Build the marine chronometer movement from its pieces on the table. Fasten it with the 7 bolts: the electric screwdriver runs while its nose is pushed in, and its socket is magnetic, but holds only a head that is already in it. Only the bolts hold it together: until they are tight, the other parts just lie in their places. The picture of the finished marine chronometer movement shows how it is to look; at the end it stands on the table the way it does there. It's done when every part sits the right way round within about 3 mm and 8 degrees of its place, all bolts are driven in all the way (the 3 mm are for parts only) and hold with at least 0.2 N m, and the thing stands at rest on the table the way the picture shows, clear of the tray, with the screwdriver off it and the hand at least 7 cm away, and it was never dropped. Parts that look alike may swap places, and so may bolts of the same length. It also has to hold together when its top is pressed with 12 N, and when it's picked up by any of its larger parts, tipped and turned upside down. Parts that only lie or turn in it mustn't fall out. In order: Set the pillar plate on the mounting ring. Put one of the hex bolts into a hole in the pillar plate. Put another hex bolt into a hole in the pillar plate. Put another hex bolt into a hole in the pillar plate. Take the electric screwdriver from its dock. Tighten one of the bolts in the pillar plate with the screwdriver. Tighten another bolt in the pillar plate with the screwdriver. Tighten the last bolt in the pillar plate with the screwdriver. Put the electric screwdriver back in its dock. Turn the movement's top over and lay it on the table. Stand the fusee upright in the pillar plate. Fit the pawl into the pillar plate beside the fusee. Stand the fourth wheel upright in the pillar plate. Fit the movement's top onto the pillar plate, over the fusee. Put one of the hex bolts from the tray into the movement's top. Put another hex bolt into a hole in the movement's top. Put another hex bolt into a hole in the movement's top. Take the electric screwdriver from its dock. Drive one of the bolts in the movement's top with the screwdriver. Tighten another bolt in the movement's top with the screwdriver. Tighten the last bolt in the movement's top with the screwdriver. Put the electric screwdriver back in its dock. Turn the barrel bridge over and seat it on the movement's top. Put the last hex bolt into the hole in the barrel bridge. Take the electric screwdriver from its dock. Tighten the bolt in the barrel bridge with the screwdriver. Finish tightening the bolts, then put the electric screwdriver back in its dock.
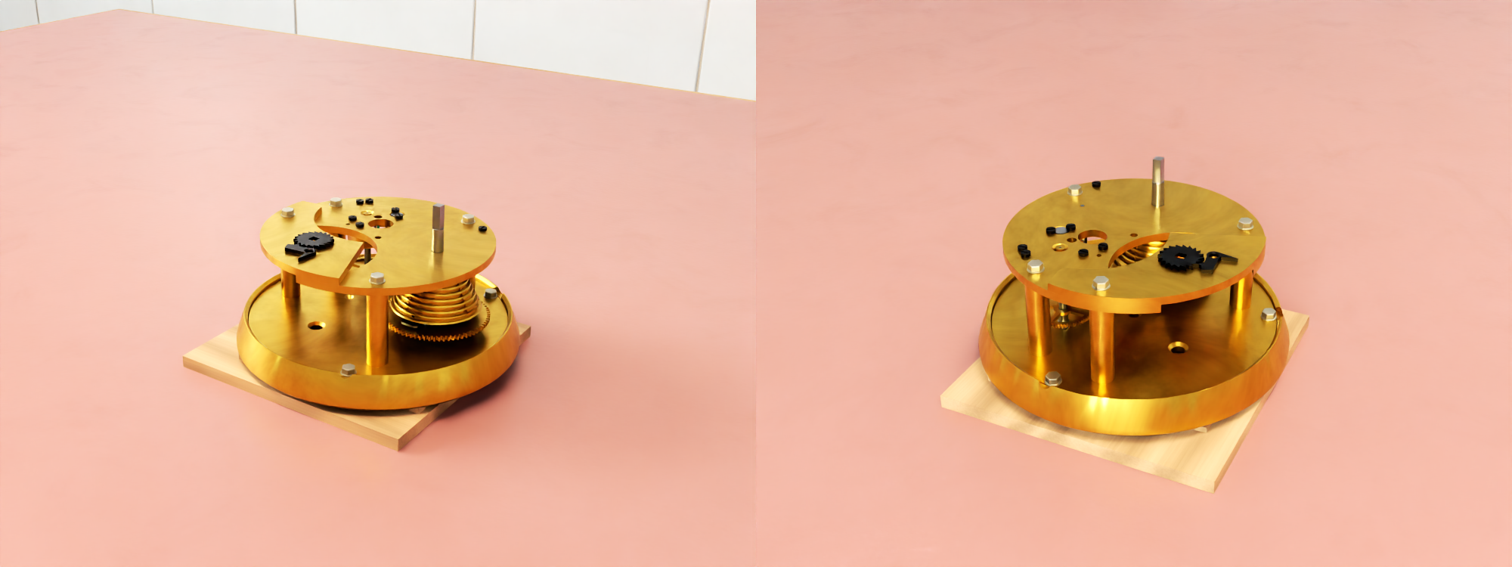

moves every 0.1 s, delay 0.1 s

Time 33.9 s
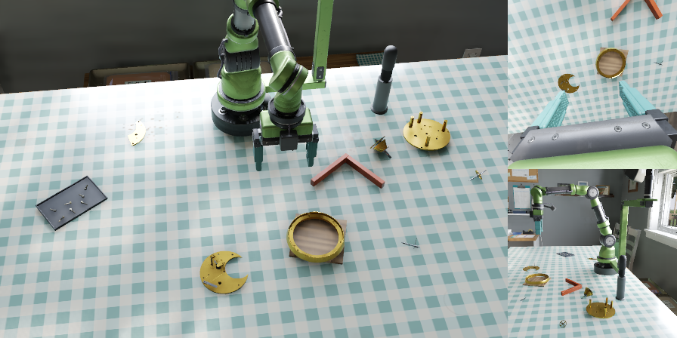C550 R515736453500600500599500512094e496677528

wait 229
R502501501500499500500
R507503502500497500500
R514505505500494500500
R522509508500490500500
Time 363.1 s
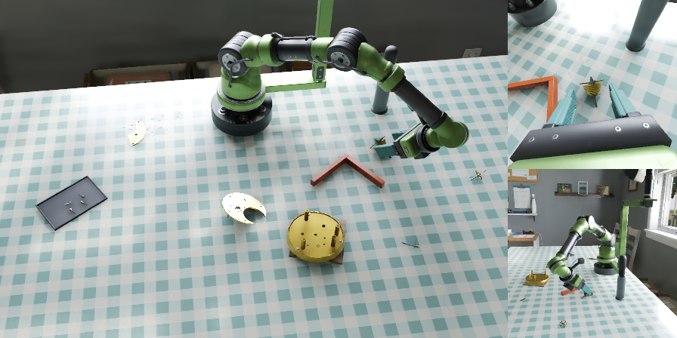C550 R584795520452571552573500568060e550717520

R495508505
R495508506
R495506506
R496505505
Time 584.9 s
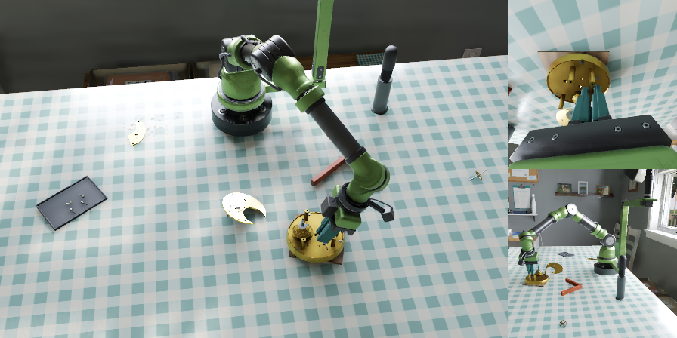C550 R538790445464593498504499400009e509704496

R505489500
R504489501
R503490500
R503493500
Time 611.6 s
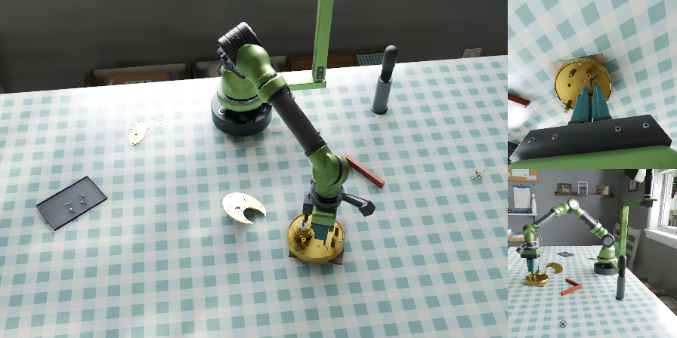C550 R537789445499600502484501401009e493698498

R501507501
R501504500
R500502500
R500501500
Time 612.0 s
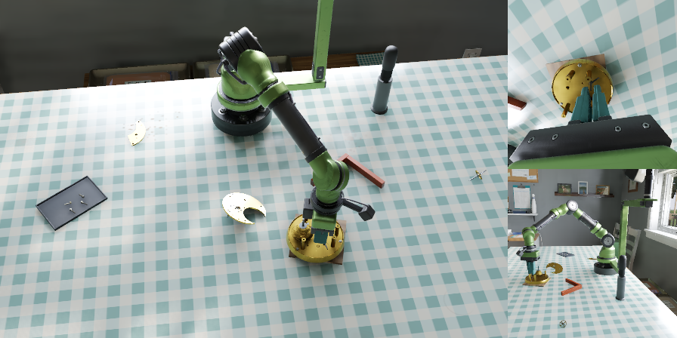C550 R537792445499600503485502401009e493700497

R500501500500500500491
hold
hold
hold
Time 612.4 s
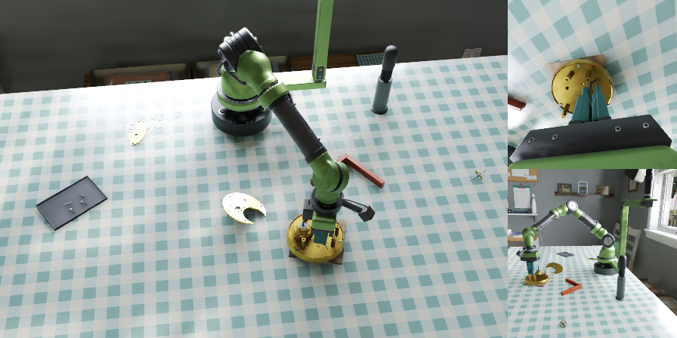C550 R537792445499600503485503401002e493700497

hold
hold
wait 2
R500500500
hold
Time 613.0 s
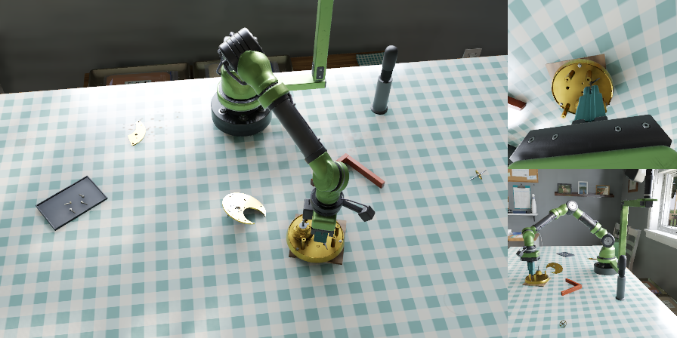C550 R537792445499600503485503401002e493700497

hold
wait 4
R500500500499500500500
hold
R500500500499500500500
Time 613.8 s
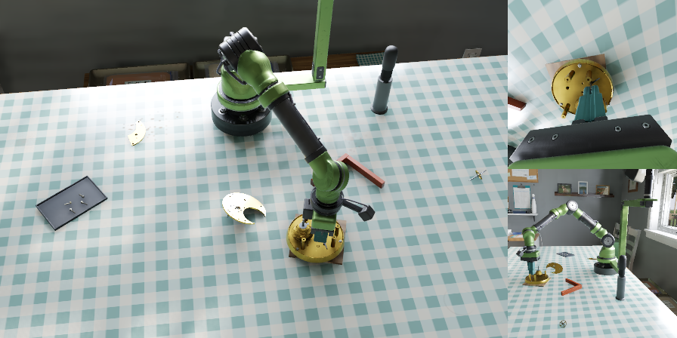C550 R537792445499600502485502401002e493699497

R500500500498500499500
hold
R500499500499500500500
R500499500499500500500
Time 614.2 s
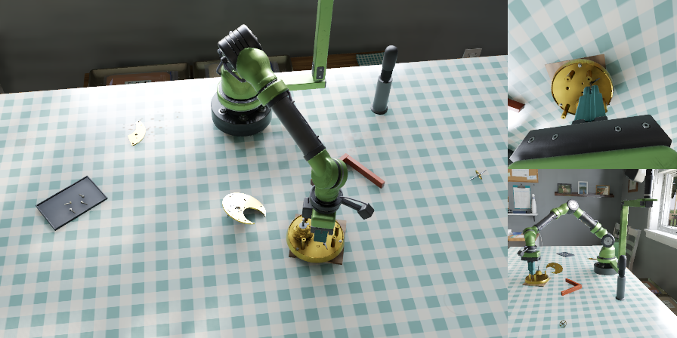C550 R537792445500600500485500401002e492699498

hold
R499498500
R500496500
R500494500
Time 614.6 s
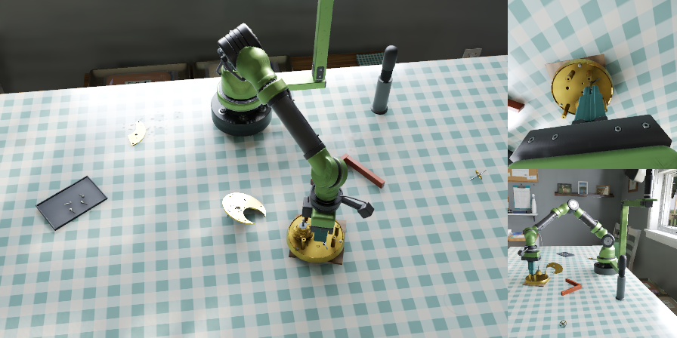C550 R537791445500600499485499401002e492698498

R500490500
R500485500
R499480499500499500500
R499479499500497500500
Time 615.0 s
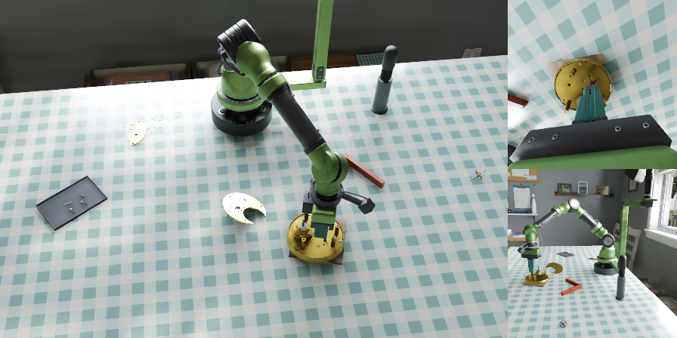C550 R537787445500600499485499401002e492696500

R500481500500494500500
R500485501500490500500
R500490501500486501500e496499501
R500493500500484501500
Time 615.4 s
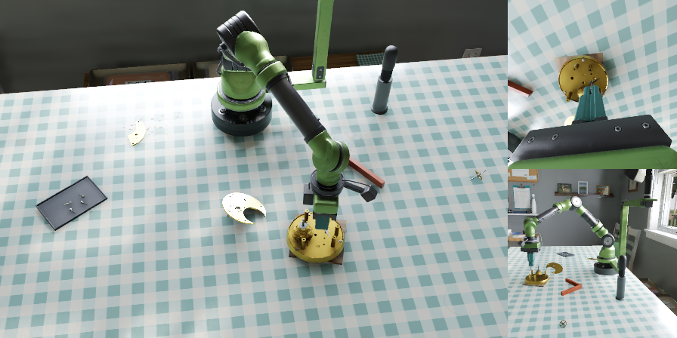C550 R536778445500600499497499400002e491693503

R499496500500483500500
R499497500500482500500
R499498500500481500500
R500498500500481500500
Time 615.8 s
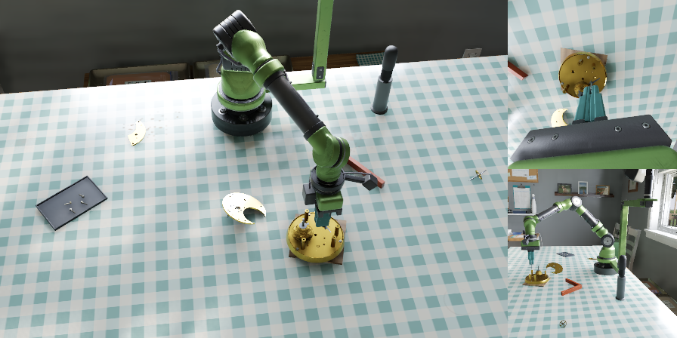C550 R536776445500600499524499403002e490693502

R499497500500482500500
R499497500500482500500
R499498500500481500500
R499498500500481501500
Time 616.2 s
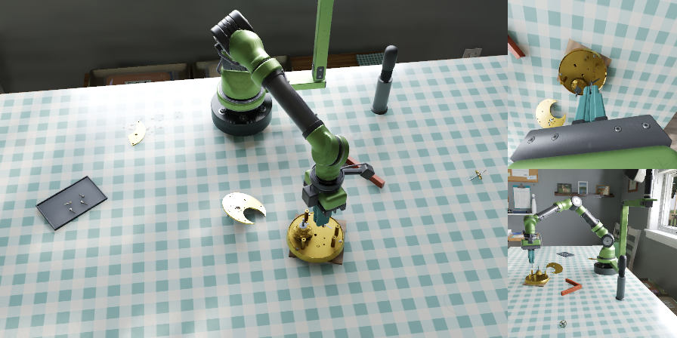C550 R536775445500600499547499412002e489693503

R499498500501482501500e495503497
R500498500501482500500
R500499500500482500500
R500499500500482500500
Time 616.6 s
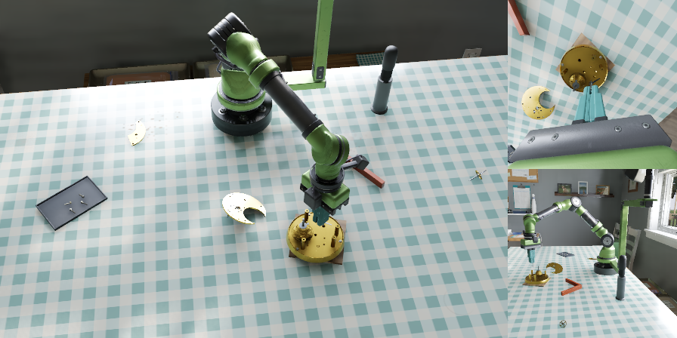C550 R536775445500600500572500431002e487694502

R499499500500482500500
R499498499500481500500
R499499499500481500500
R500499500500482500500
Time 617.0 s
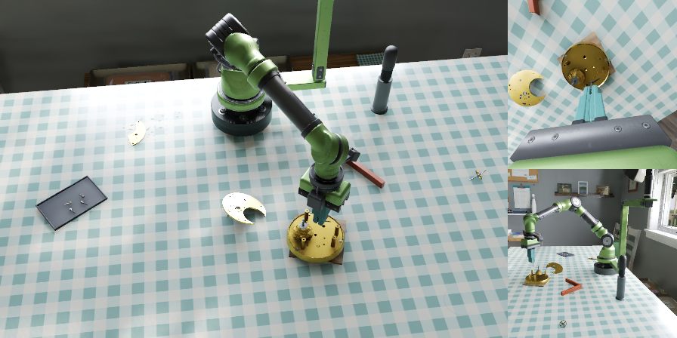C550 R535774445500600500589500454002e486695501

R500499500500482500500
R499500500500482500500
R499500500500482500500e495503498
R499500501500481500500
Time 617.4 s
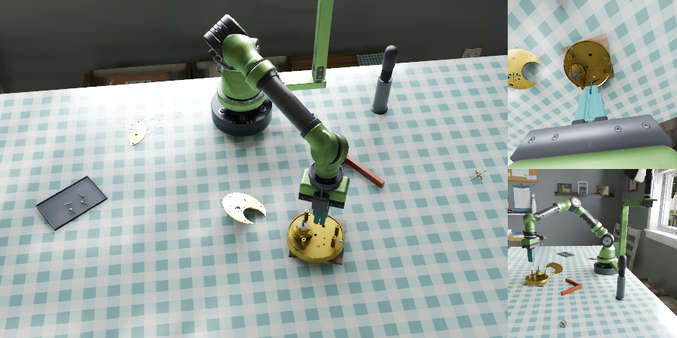C550 R535774445500600499597500477002e485695501

R499500500500481501500
R500499500500482500500
R500499500500482500500
R499499500500482500500
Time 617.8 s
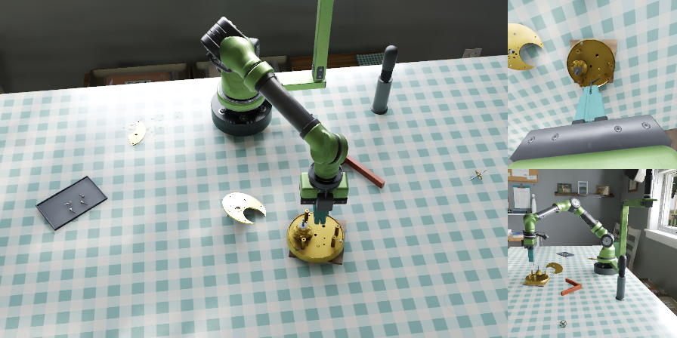C550 R535774445500600500600500508002e483696500

R499500500500482500500
R499500500500481500500
R499500500500481500500e496503497
R499500500500482500500
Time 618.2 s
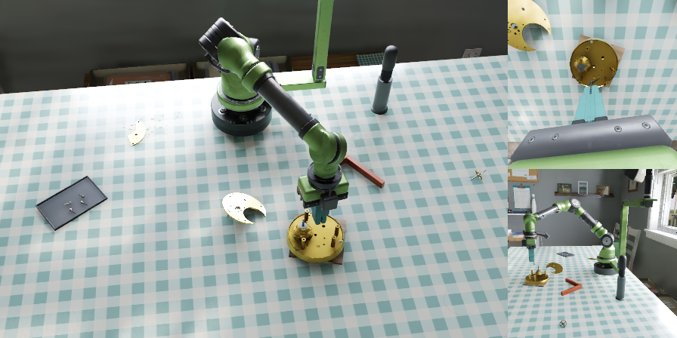C550 R535773445500600500595500533002e483696500

R499500500500482500500
R500500500500482500500
R500500500500482501500
R499501500500482501500
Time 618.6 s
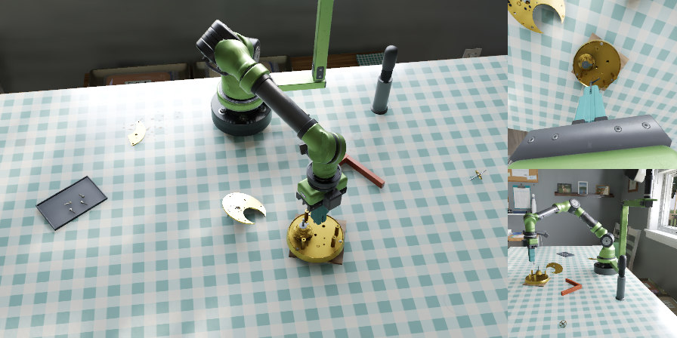C550 R534774445500600500580500560002e481697499

R499501500500481500500
R499501500500481500500e494504498
R499500500500482500500
R500501500500482500500
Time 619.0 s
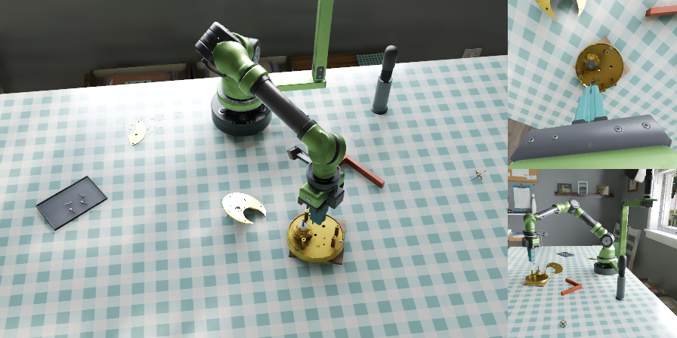C550 R534774445500600500559500580002e480699498

R500501500500482500500
R500501500500482500500
R499501500500481500500
R499501500500481500500
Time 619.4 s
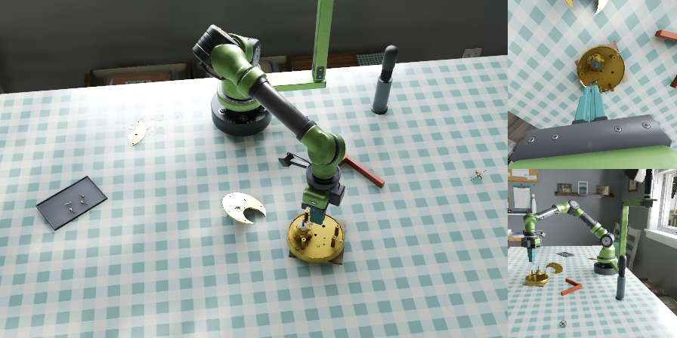C550 R534774445500600500535500594002e479699498

R499502501500482500500
R499502501500482500500
R500502500500482500500
R500502500500481500500e496505497
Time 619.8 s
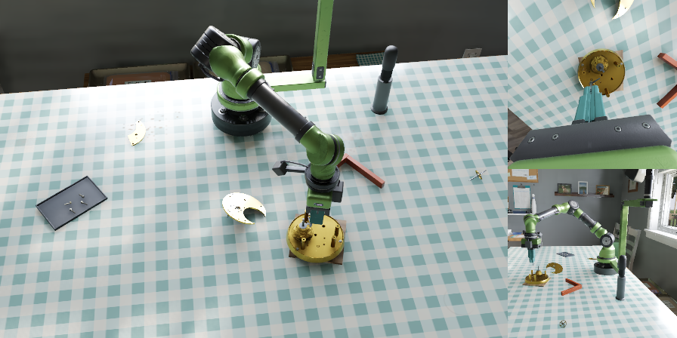C550 R533775445500600500511500599002e478700498

R500502500500481500500
R499502499500482500500
R500502499500482500500
R500503500500482500500
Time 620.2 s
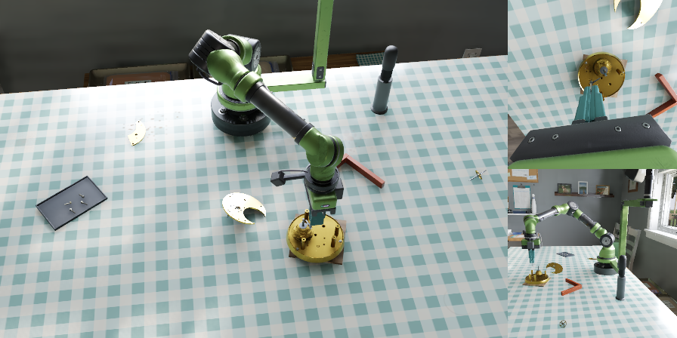C550 R533776445500600500483500598002e477701497

R500504501500482500500
R499504500500483500500
R499503500500485500500
R499502500500488500500
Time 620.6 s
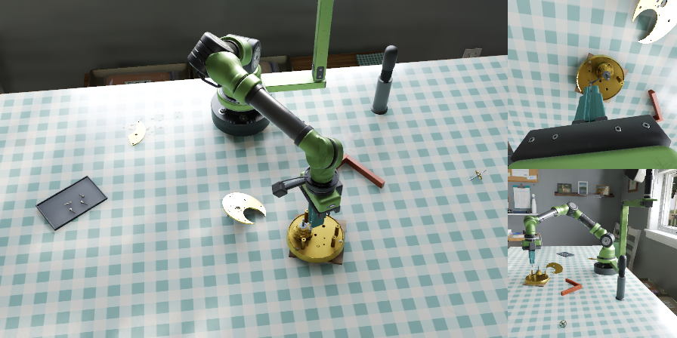C550 R533777445500600500457500590002e477702496

R499502500500492500500
R500501500500496500500
R500500500
hold
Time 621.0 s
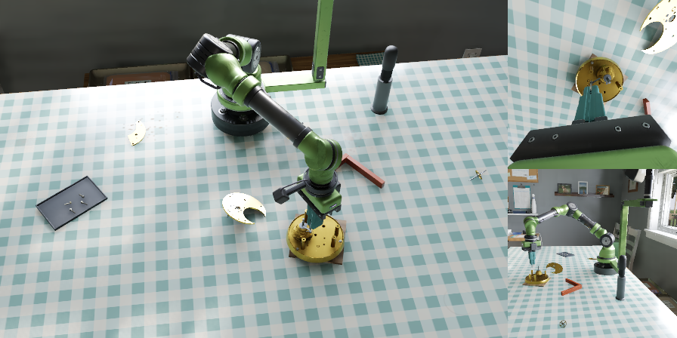C550 R533778445500600500445500584002e476703496

hold
hold
hold
R500500500500499500500
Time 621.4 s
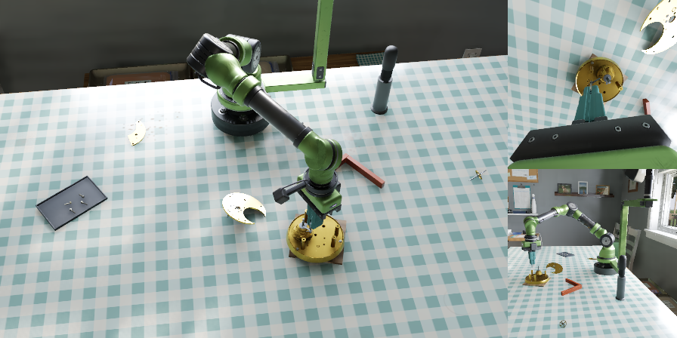C550 R533778445500600500445500584002e476703496

hold
hold
hold
hold
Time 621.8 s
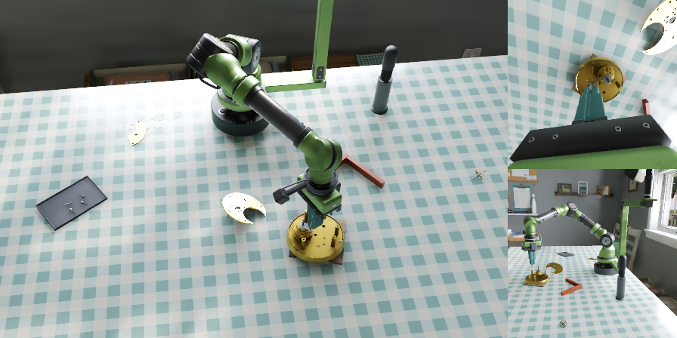C550 R533778445500600500444500583002e476703496

hold
hold
hold
hold
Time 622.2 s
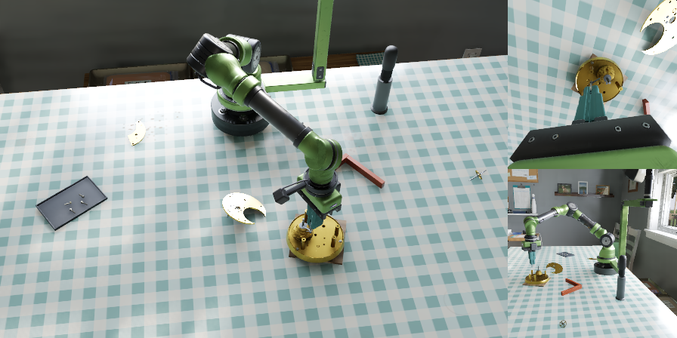C550 R533778445500600500444500583002e476703496

hold
hold
hold
hold
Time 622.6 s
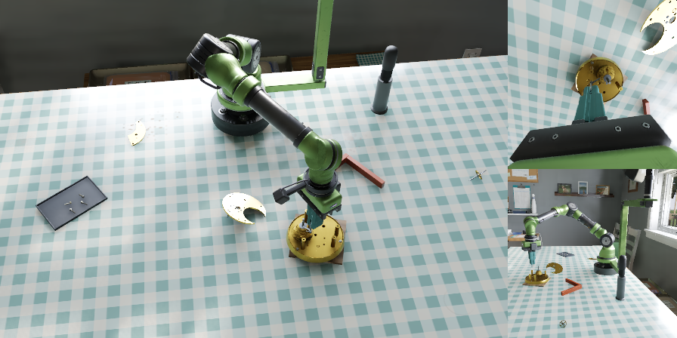C550 R533778445500600500444500583002e476703496

hold
hold
hold
hold
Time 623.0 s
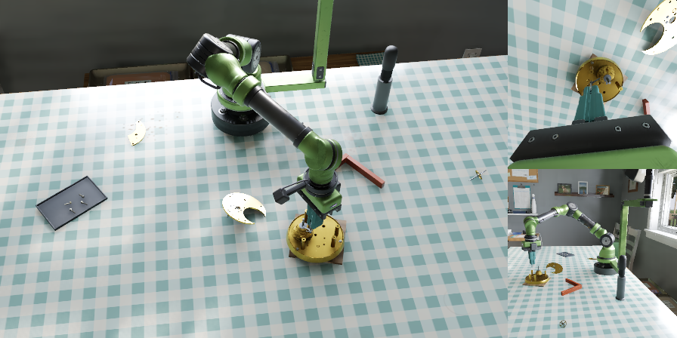C550 R533778445500600500444500583002e476703496

hold
hold
hold
hold
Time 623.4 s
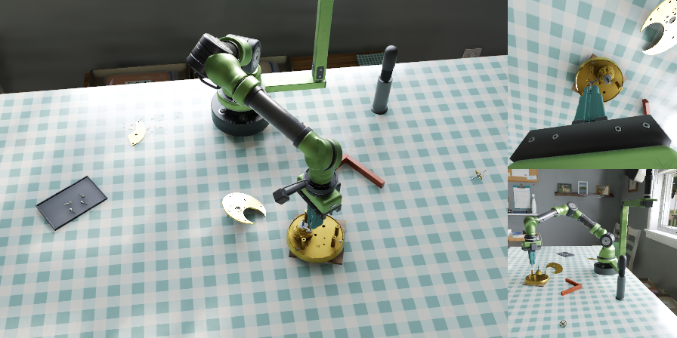C550 R533778445500600500444500583002e476703496

hold
hold
hold
hold
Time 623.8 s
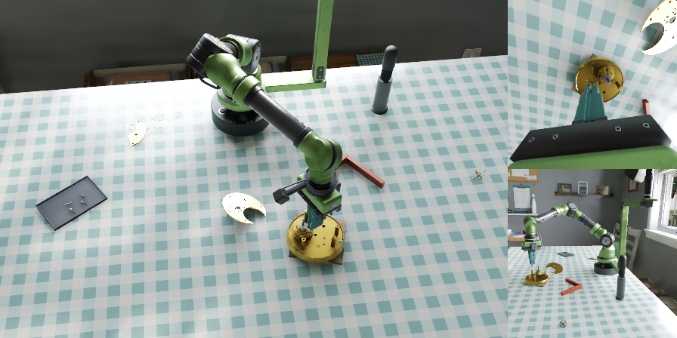C550 R533778445500600500444500583002e476703496

hold
hold
hold
hold
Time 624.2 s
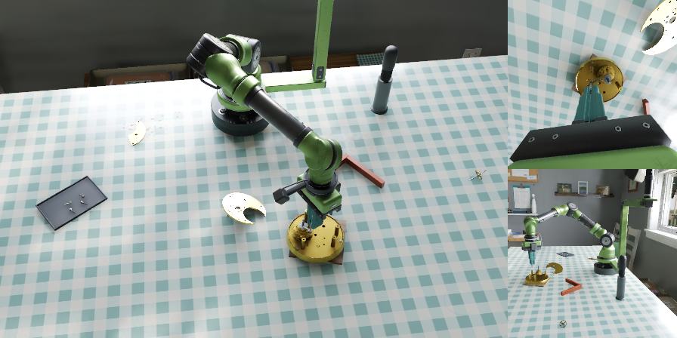C550 R533778445500600500444500583002e476703496

hold
hold
hold
hold
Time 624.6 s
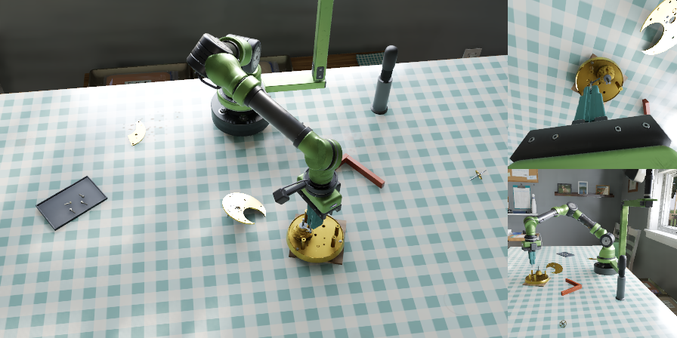C550 R533778445500600500444500583002e476703496

hold
hold
hold
hold
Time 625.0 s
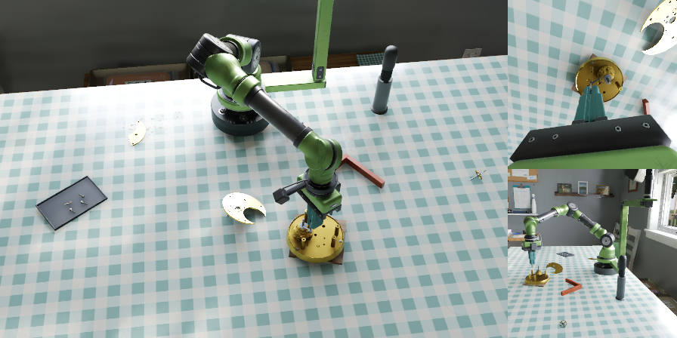C550 R533778445500600500444500583002e476703496

hold
hold
hold
hold
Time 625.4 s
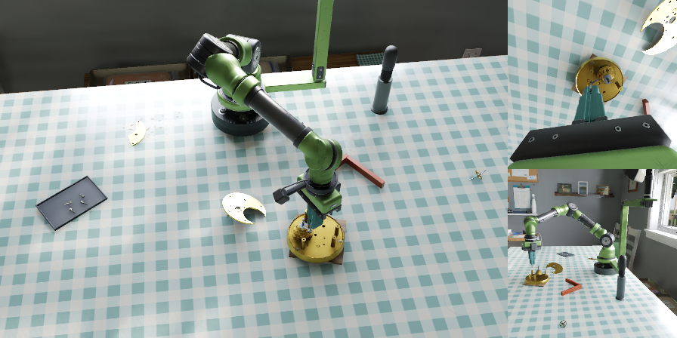C550 R533778445500600500444500583002e476703496

hold
hold
hold
hold
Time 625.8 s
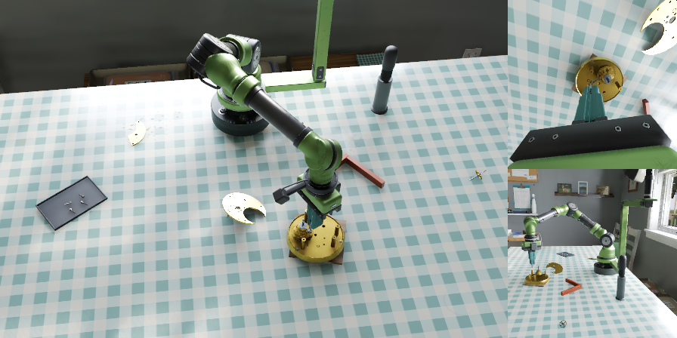C550 R533778445500600500444500583002e476703496

hold
hold
hold
hold
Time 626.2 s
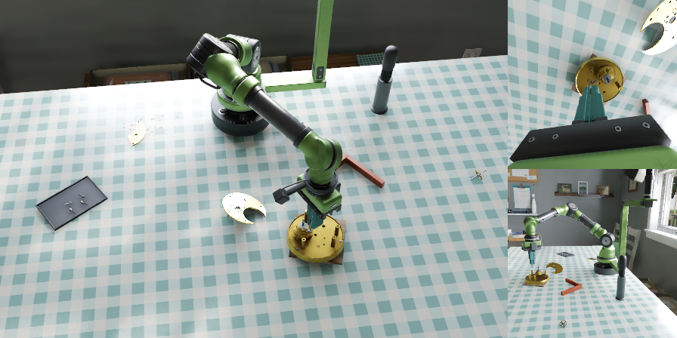C550 R533778445500600500444500583002e476703496

hold
hold
hold
hold
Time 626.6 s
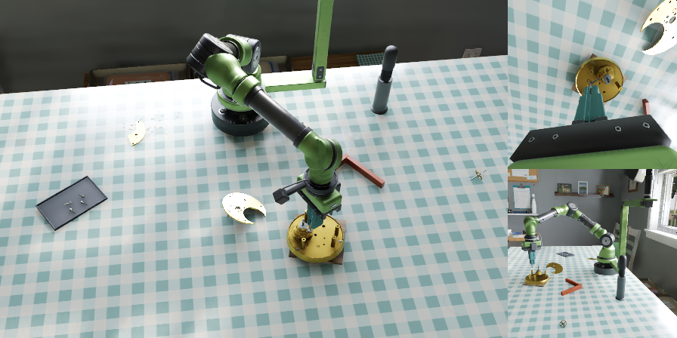C550 R533778445500600500444500583002e476703496

hold
hold
hold
hold
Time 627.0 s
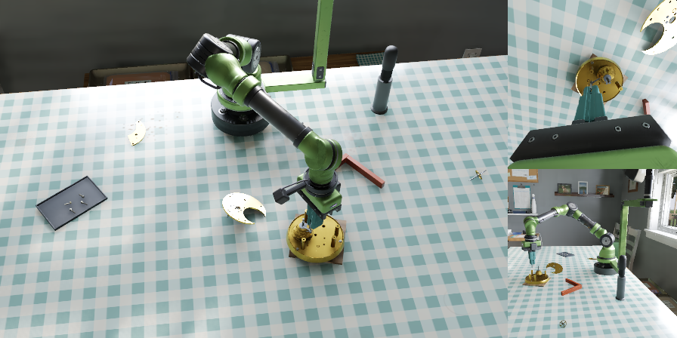C550 R533778445500600500444500583002e476703496

hold
hold
hold
hold
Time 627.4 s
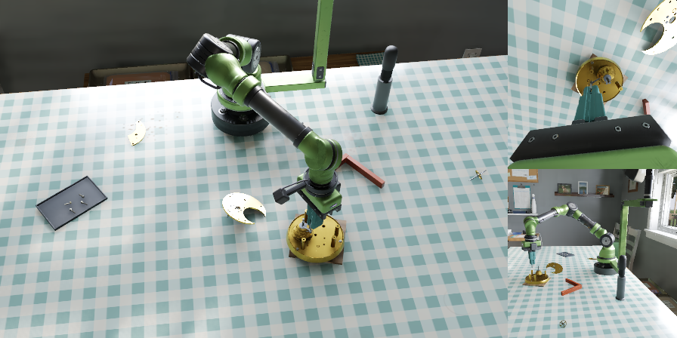C550 R533778445500600500444500583002e476703496

hold
hold
hold
hold
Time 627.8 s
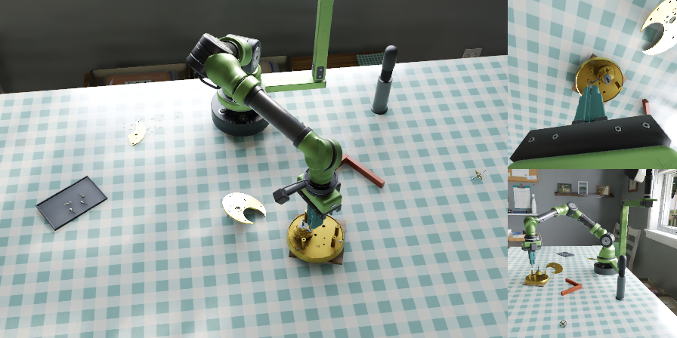C550 R533778445500600500444500583002e476703496

hold
hold
hold
hold
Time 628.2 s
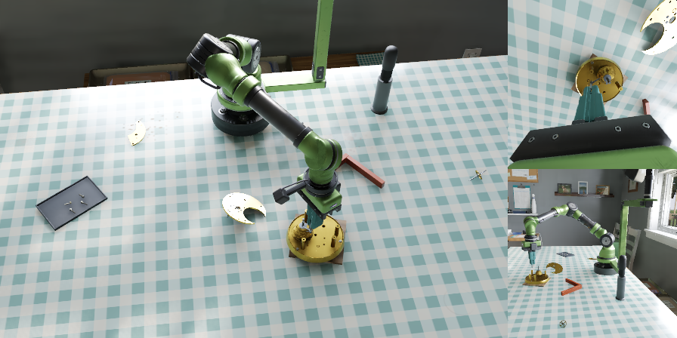C550 R533778445500600500444500583002e476703496

hold
hold
hold
hold
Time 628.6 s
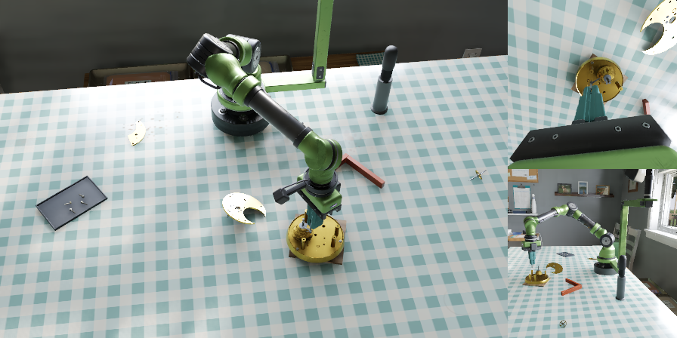C550 R533778445500600500444500583002e476703496

hold
hold
hold
hold
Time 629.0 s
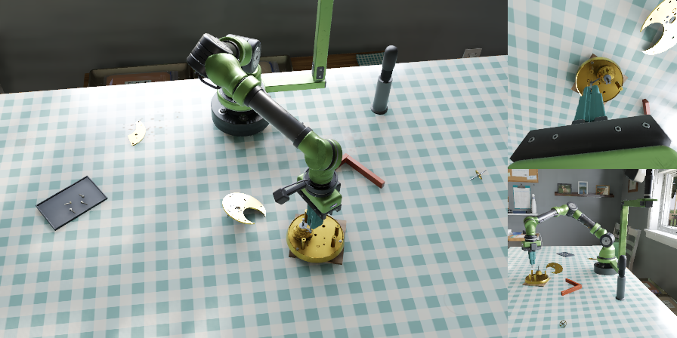C550 R533778445500600500444500583002e476703496

hold
hold
hold
hold
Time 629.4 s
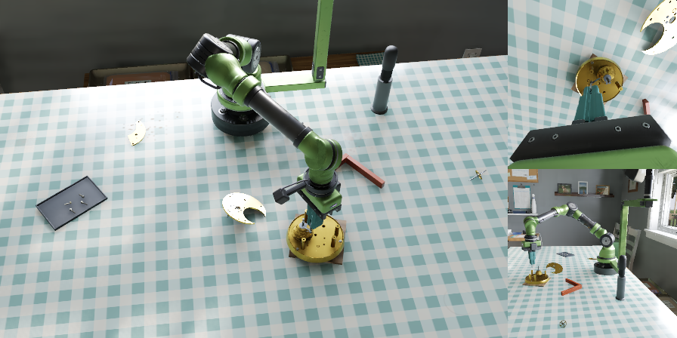C550 R533778445500600500444500583002e476703496

hold
hold
hold
hold
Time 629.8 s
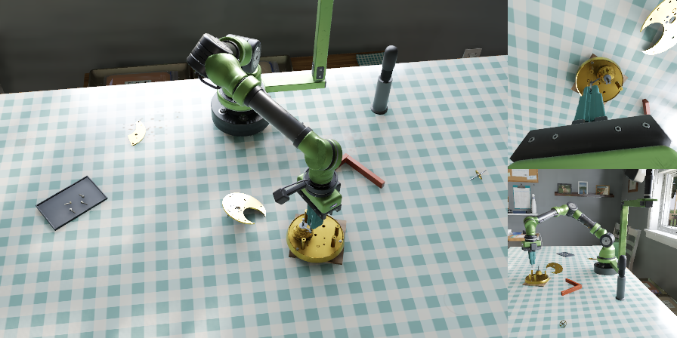C550 R533778445500600500444500583002e476703496

hold
hold
hold
hold
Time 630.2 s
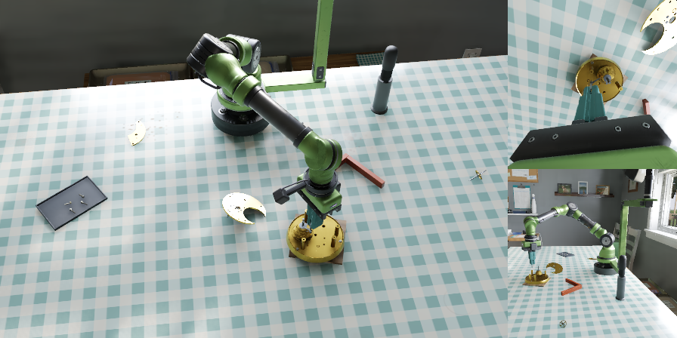C550 R533778445500600500444500583002e476703496

hold
hold
hold
hold
